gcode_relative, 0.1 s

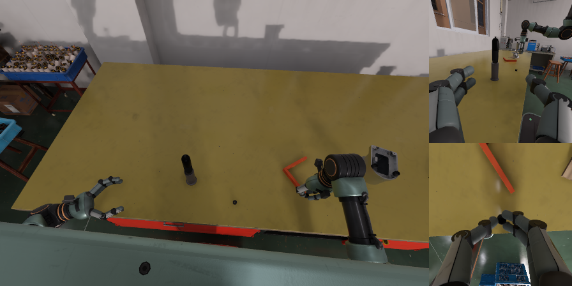R 371 -309 111, 1 0 -100, 2 -100 0, 6, tips 0 -13 146, 12 10 147, -12 11 147. L 296 364 141, 41 -91 3, -91 -42 0, 89, tips 0 54 146, 12 -53 147, -12 -52 147. Base. Camera 121 8 799, 54 5 -84, 10 -100 0

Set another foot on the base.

T1 G91 G1 X6.4 Y-12.8 Z15.9 A0.0 B-0.2 C3.5 S0.0
T2 G91 G1 X0.1 Y-0.4 Z0.1 A0.0 B0.0 C0.0 S89.6
